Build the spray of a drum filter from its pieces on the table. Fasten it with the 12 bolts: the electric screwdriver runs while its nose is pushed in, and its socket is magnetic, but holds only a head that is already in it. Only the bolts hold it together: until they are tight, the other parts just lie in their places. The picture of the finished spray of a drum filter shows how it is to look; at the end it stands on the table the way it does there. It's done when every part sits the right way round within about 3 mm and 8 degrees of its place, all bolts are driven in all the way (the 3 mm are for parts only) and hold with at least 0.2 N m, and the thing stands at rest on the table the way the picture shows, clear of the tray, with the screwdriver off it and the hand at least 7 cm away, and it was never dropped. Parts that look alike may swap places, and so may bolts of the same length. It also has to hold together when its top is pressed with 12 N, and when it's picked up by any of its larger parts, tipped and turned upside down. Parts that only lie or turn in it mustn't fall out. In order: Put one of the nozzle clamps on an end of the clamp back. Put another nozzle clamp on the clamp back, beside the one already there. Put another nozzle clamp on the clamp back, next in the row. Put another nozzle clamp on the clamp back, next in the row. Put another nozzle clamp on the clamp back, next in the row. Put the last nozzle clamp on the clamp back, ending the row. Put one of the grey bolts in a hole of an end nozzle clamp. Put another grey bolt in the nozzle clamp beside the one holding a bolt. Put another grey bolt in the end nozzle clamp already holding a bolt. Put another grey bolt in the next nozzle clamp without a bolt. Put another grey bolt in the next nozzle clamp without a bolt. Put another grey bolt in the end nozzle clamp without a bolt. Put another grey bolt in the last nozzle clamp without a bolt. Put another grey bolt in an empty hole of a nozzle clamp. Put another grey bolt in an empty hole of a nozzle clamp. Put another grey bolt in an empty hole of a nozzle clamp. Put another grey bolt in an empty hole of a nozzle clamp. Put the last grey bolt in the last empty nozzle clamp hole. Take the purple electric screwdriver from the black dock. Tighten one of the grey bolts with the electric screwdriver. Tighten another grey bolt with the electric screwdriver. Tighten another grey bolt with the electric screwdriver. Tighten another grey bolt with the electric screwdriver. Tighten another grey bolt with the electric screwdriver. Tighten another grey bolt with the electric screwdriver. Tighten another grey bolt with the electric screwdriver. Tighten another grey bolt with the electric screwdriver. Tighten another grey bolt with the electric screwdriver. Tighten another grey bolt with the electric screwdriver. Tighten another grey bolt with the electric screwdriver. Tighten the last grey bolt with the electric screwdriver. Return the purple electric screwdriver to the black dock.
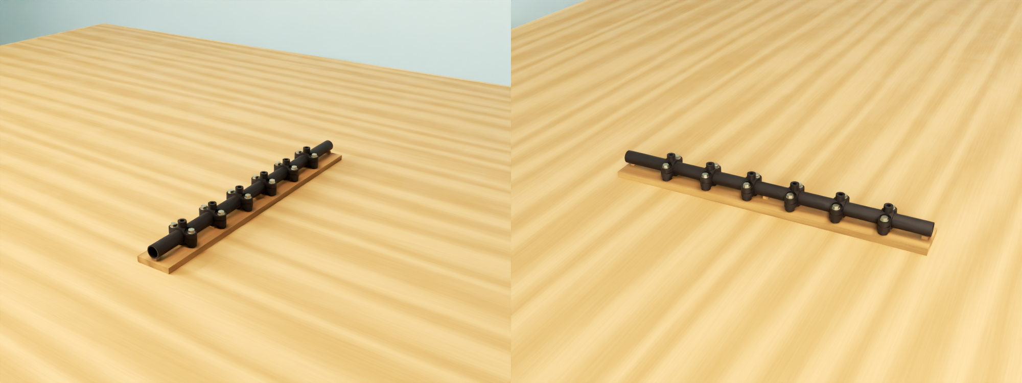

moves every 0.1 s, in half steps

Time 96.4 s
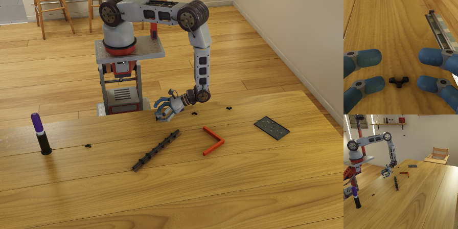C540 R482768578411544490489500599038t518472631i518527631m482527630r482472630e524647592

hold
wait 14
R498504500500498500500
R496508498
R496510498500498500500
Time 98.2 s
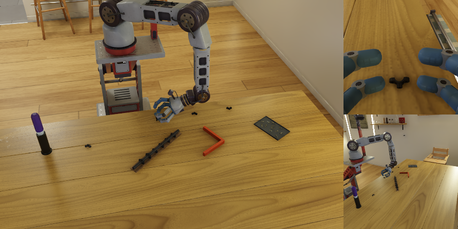C540 R482769577411544489488500599038t518472631i518527631m482527630r482472630e524648592

R496512498500498500500
R496512498500496500500
R496512498500496500500
R496510498
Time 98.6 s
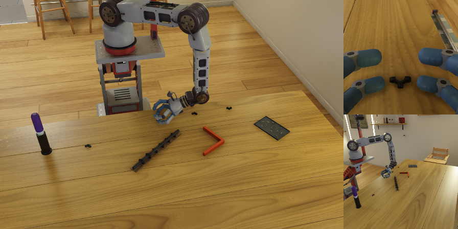C540 R481771577411544487486500599038t518472631i518527631m482527630r482472630e525650592

R496510498
R496508498
R498506500
R498504500
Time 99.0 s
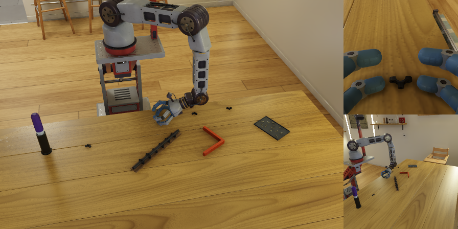C540 R480773577411544487486500599038t518472631i518527631m482527630r482472630e525651591

R498504500
R498504498
hold
R500500500
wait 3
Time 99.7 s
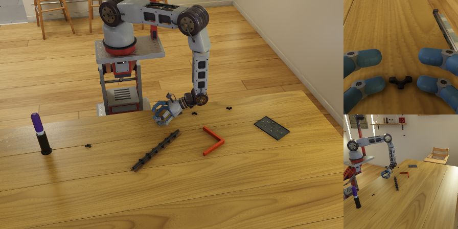C540 R480773577411544487486500599039t518472631i518527631m482527631r482473630e524652591

hold
Rm500500501
hold
hold
hold
R500500500
hold
hold
hold
hold
Rm500501500
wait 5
Rt500504500i500497500m500497500r500503501
Rt500506500i500495500m500495500r500505501
R500500498i500495500m500495500r500505500
Ri500495500m500495500r500505500
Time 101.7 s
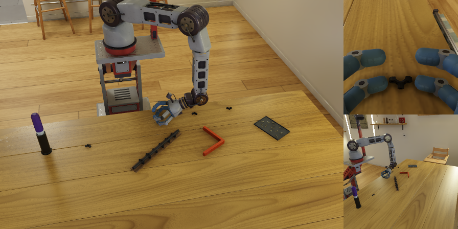C540 R480773576411544487486500599030t518477631i518523631m482524631r482476631e524652591

Rt500502500i500496500m500495500r500505500
hold
Rt500503500
Rt500500499i500496498m500496498r500504498
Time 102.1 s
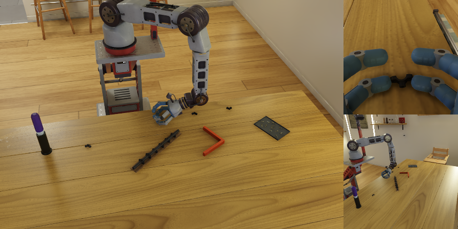C540 R480773576411544487486500599024t518479631i518519631m482520631r482480631e524652591

Rt500502498i500492496m500492496r500508496
Rt500503497i500491495m500490495r500510495
Rt500501501i500503502m500499500r500501500
Ri500506503
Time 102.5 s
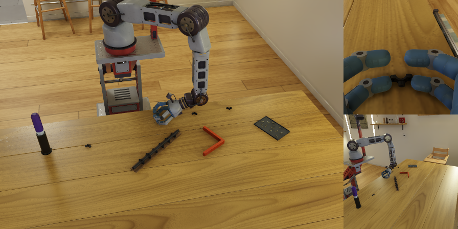C540 R480773576411544487486500599014t518482629i518513627m482520631r482481631e524652591

hold
hold
Rm500498499
hold
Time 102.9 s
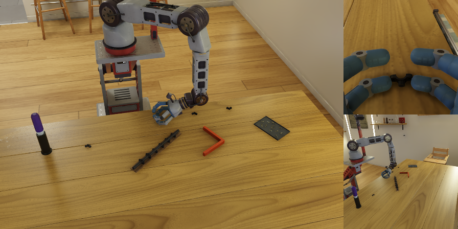C540 R480773576411544487486500599021t518481631i518519630m482520631r482481631e524652591

hold
hold
Rr500501499
Rm500497499
hold
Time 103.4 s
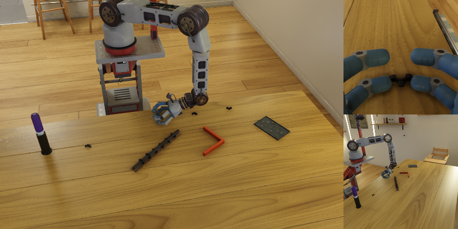C540 R480773576411544487486500599021t518481631i518519630m482520631r482480631e524652591

hold
R500494500
R500488500r500502499
R500480496496504496500
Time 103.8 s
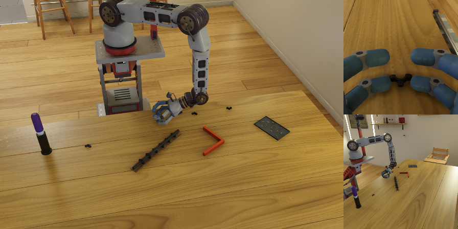C540 R480771576411544487486501599021t518481631i518519630m482519631r482480631e524651591

R500474492490512490500
R498472484484520484500
R496474476478528480500r500503499
R496482468470538474500
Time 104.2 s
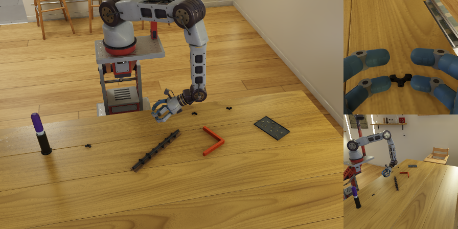C540 R480767573415553495502514599021t518481631i518519630m482519631r482480631e520642587

R498486464466544472500
R498490462464546472500
R498494460466546472500m500497499
R500496460466548474500r500504499
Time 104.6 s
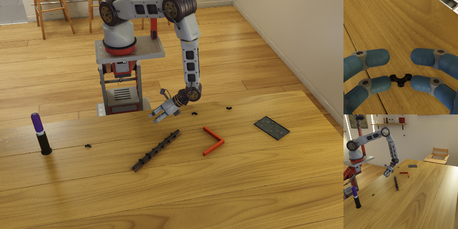C540 R480766565428569505538533587021t518481631i518519630m482519631r482480631e509631579

R500496460466550474500
R502496460466550476500
R502496458466550476500
R504498456466550478500
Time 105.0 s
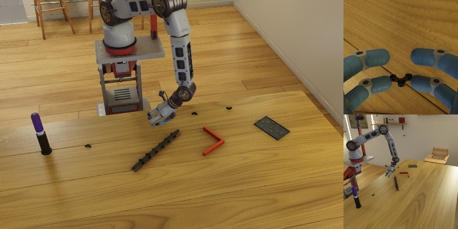C540 R481765557444582510570541558021t518481631i518519630m482519631r482480631e499624573

R502500456468552478500r500504498
R504502454468552478500
R504502454470554478500
R504502452470554478500
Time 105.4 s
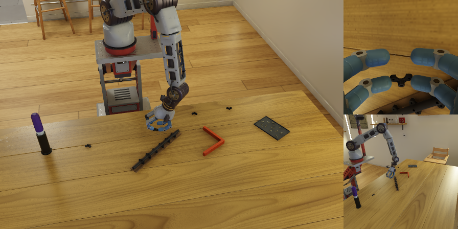C540 R483766548461591509591537519021t518481631i518519630m482520631r482481631e490620569

R505502450470554478500m500496498
R507502448472554480500
R509504446474556480500
R511504444474556478500
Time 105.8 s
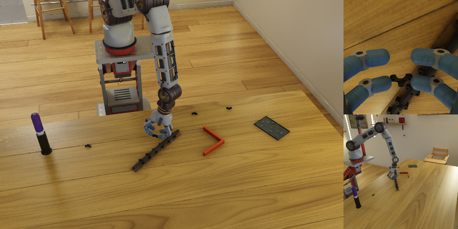C540 R485767537477597503594523477021t518481631i518519630m482520631r482481631e483618565

R511506444476554478500
R509510446478552478500r500505498
R507516452480546480500
R504518464484536484500
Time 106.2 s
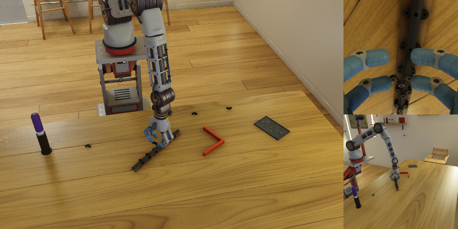C540 R487769526491599495582505443021t518481631i518519630m482520631r482481631e477618562

R504520474490524490500
R502516484494514494500
R500512494m500495497
R500506500
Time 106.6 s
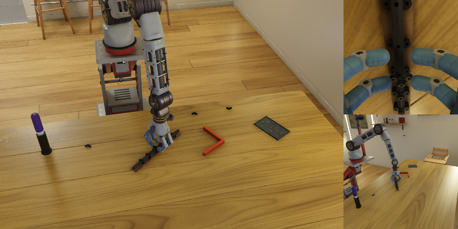C540 R487772524494599492577499436021t518481631i518519630m482520631r482481631e476621560

hold
Rr500505497
hold
hold
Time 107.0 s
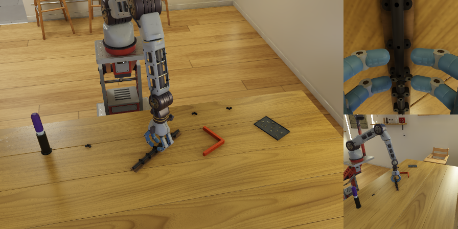C540 R487772523494599492577499437021t518481631i518519630m482520631r482481631e476621560

hold
Rm500494498
hold
hold
hold
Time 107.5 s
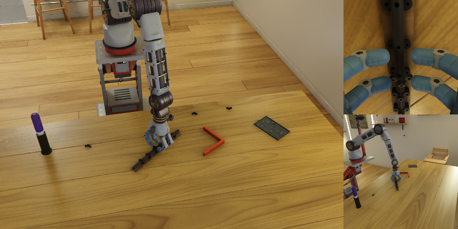C540 R487772524494599492577499437021t518481631i518519630m482520631r482481630e476621560

Rm500494497
hold
Rr500506498
hold
hold
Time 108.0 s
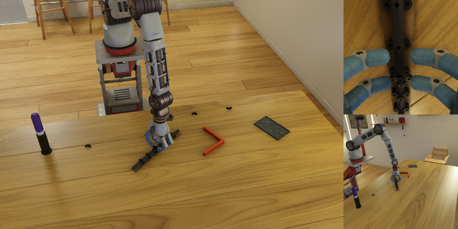C540 R487772524494599492577500437021t518481631i518519630m482519631r482480631e476621560

hold
Rm500494497
hold
hold
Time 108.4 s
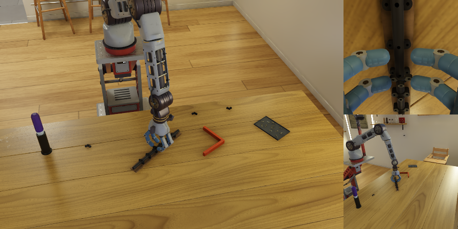C540 R487772524494599492577500437021t518481631i518519630m482519630r482480631e476621560

R500502500
R498504500500504500500m500493497
R498506498500506500500r500507497
R498508498500508500500
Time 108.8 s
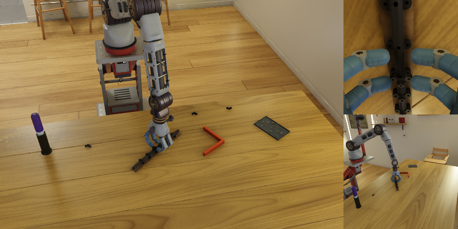C540 R487773523494599492576500435021t518481631i518519630m482519630r482480631e476622559

R500508498500508500500
hold
R500502498
R500504500
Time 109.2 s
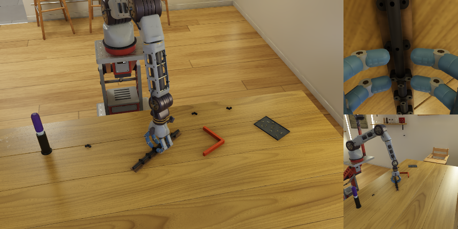C540 R487774523493599492574500432021t518481631i518519630m482519630r482480631e476623559

Rr500507496
R500504500
R498504498r500508496
hold
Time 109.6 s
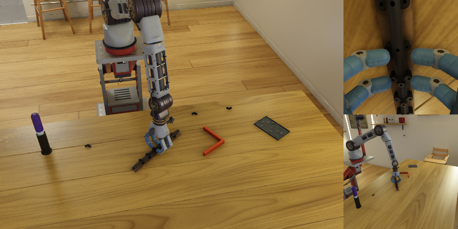C540 R487775523493599492574500432021t518481630i518519630m482519630r482480631e476624559

hold
hold
Rm500493498
hold
Rt500499501
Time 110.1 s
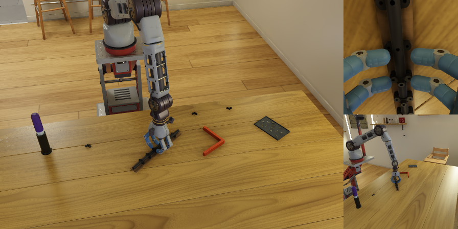C540 R487775523493599492574500432021t518481630i518519630m482519631r482481630e476624559

Rm500493497
hold
hold
Rr500508497
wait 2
Rm500492496
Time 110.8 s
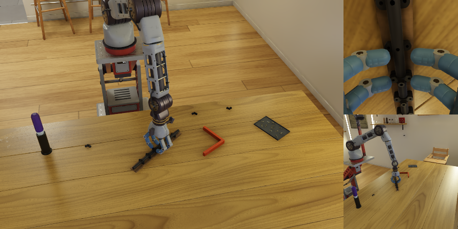C540 R487775523493599492574500432021t518481630i518519630m482519631r482481631e476624559

Rt500498501
Rt500497501i500502500m500494496r500507497
Rt500496501
Rm500495496
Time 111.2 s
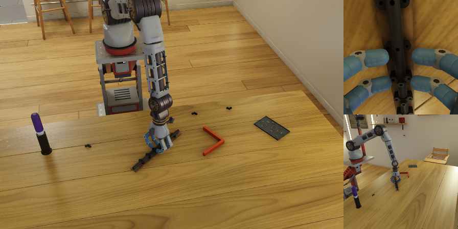C540 R487775523493599492574500432024t518480630i518520630m482519630r482480631e476624559

Rt500495502i500502501m500497497r500504497
Ri500502500
Rt500499500m500497498r500503497
Rt500502499m500498499
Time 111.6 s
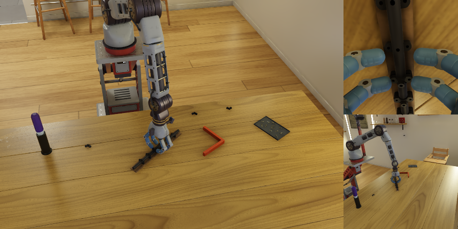C540 R487775523493599492574500432030t518476632i518522631m482520629r482480629e476624558

Rt500500499i500503500m500501499r500500498
Rr500499499
Ri500502500m500502500r500498500
Rm500503501r500496501
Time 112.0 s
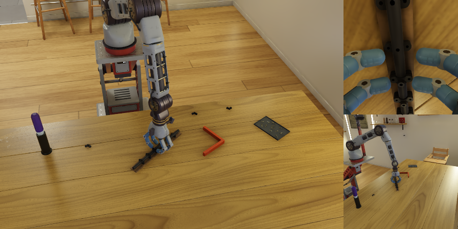C540 R487775523493599492574500432033t518476631i518525631m482521629r482479629e476624558

Rm500503502r500496502
hold
Rt500497500i500503500m500505501r500495501
hold
hold
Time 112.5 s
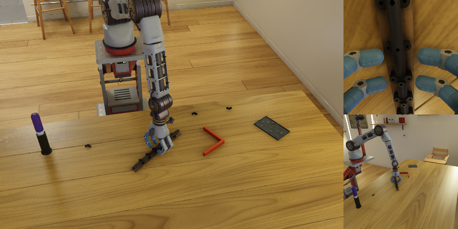C540 R487775523493599492574499432037t518474631i518527631m482526630r482474630e476624558

hold
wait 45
R500496500
R500492500
R502484504500498502500
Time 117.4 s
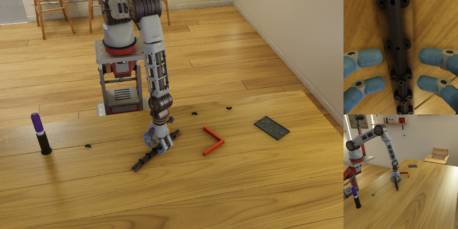C540 R487774523493599492574500432038t518473631i518527631m482528631r482472630e476623559

R504476508502492502500
R510470518504482506500
R514470530508468510500
R522474542510454516500
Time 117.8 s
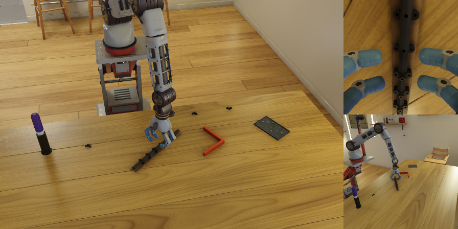C540 R489768528489599494583506445038t518473631i518528631m482528631r482472630e478619562

R523482550512444520500
R525490556514436524500
R525494554514434524500
R525494550514432524500
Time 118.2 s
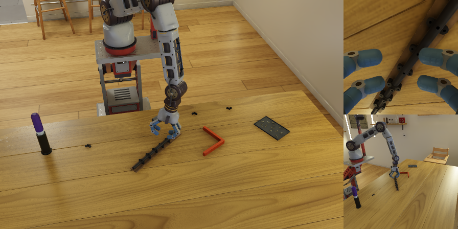C540 R493766539476597495596523487038t518473631i518528631m482528631r482472630e488617569

R523494548514432526500
R522494546512432526500
R522494544512434526500
R522494542512434528500
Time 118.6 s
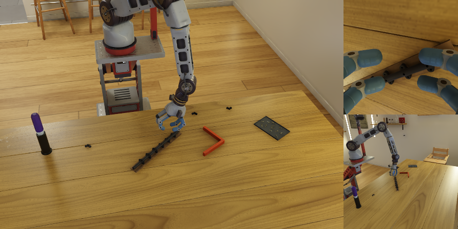C540 R497765548462592488586539534038t518473631i518528631m482528631r482472630e498617576

R524496540512434528500
R524496540512434528500
R524496538510434530500
R526496538510434532500
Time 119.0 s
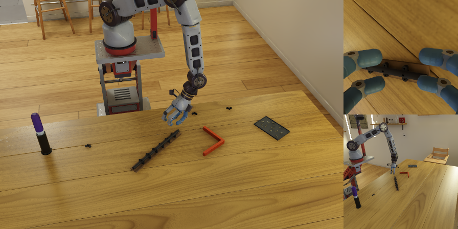C540 R501763555453584475551550570038t518473631i518528631m482528631r482472630e509619586

R528496538508436532500
R528494538508436532500
R530496540508436532500
R530496538508436534500
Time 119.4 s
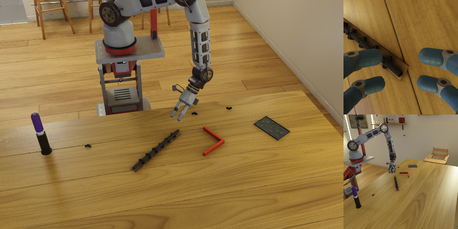C540 R507762562450575457504551586038t518473631i518528631m482528631r482472630e519622598

R530496538506436534500
R530496536504436536500
R532500536502438536500
R536502536502438538500
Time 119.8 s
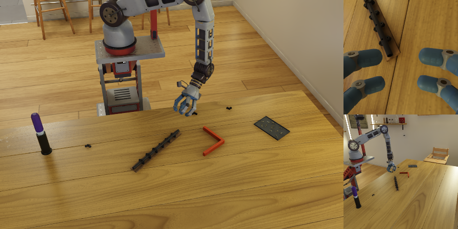C540 R513761569456564438455544578038t518473631i518528631m482528631r482472630e527626611

R538500538500438538500
R538500542500438538500
R540502542498438538500
R542504544496438538500
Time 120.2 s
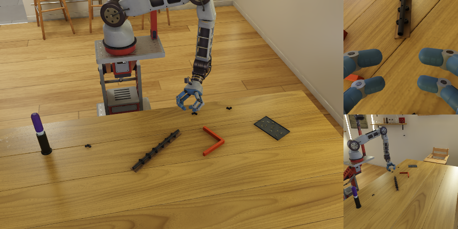C540 R522761577471554421417526549038t518473631i518528631m482528631r482472630e534632625

R542506546494438538500
R540508544494444536500
R536516538494452530500
R528522528494464524500
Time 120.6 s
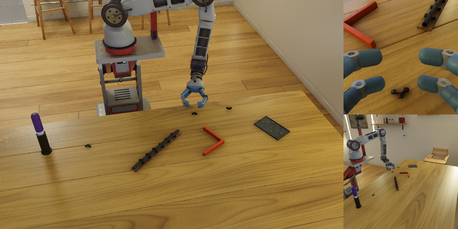C540 R530763585490545411401506514038t518473631i518528631m482528631r482472630e538639639

R518526520496476516500
R510524510498486508500
R504518504
R500512500
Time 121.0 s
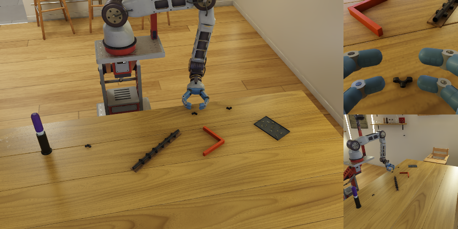C540 R532767587496544410400500505038t518473631i518528631m482528631r482472630e539645643

hold
hold
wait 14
R498504498
R498510498
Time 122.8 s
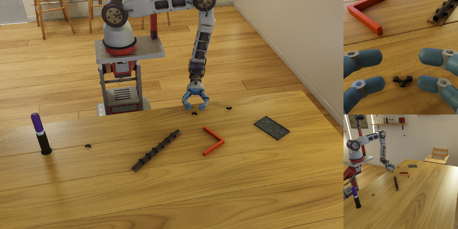C540 R532768586496544410400501505038t518473631i518528631m482528631r482472630e540646642

R498512496
R498512496
R496512494
R496512494
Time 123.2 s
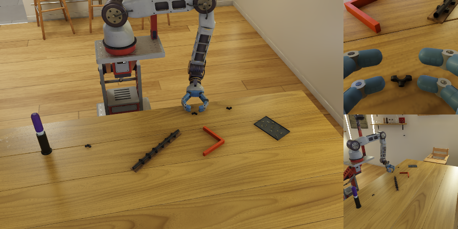C540 R531771585496544410400501505038t518473631i518528631m482528631r482472630e540648642

R498510494
R498510494
R500508496
R500506496
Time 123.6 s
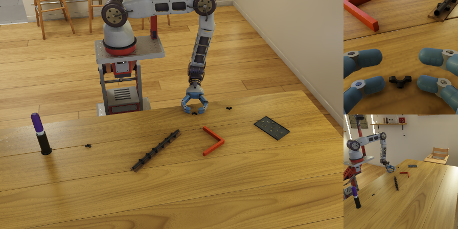C540 R531772584496544410400501505038t518473631i518528631m482528631r482472630e540650640

R500504498
R500504498
R502504498
R502504498
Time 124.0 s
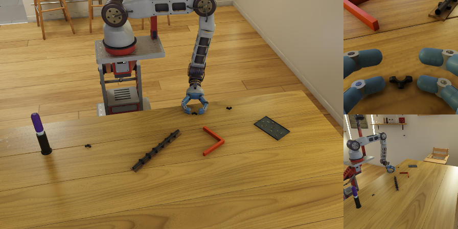C540 R531773584496544410400501505038t518473631i518528631m482528630r482472630e540651640

R500504498
R500500500
hold
Rm500500501
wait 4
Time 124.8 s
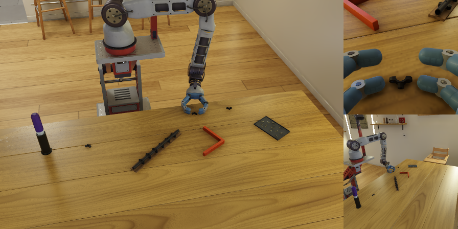C540 R531773584496544410400501505039t518473631i518528631m482527631r482472630e540651640

hold
R500500500
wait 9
Rm500499500
Rt500504500i500496500m500496500r500503501
Rt500505500i500495500m500495500r500505501
Ri500495500m500495500r500505500
Rt500503500i500495500m500495500r500505500
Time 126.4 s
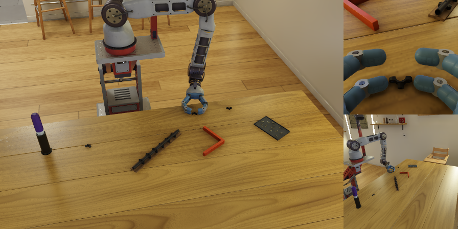C540 R531773584496544410400501505029t518477631i518523631m482523631r482477631e540651640

Ri500496500m500496500r500505500
Rt500502500i500497500m500497500
Rt500503500
Rt500501499i500495498m500495498r500505498
